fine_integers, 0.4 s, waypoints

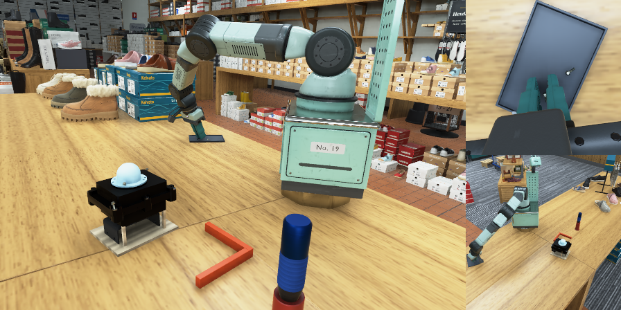R 457 -417 22, -26 -34 -90, -80 61 0, 13. Camera 81 870 389, 17 -93 -32, -98 -19 4
45693,-41660,2182,12136,-24469,2715,1318

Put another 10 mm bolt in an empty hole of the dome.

45675,-41655,3199,13980,-23812,2114,1318
